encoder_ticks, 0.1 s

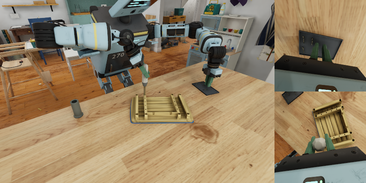R joints 147 42 -103 123 90 -57 33, 484 -75 173, 32 40 -86, 78 -62 0, 30. L joints 131 46 -110 80 -82 77 -74, 601 335 31, 0 1 -100, 96 -29 0, 13. Torso joints 306. Base. Camera 1020 -490 506, -70 46 -55, 56 83 -1
3722,2521,873,3449,3070,1404,2426,30,3543,2569,797,2963,1110,2924,1205,13,306,0,0,2048

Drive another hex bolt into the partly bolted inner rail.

3718,2519,869,3451,3063,1407,2433,0,3543,2569,797,2962,1110,2924,1204,13,306,0,0,2048
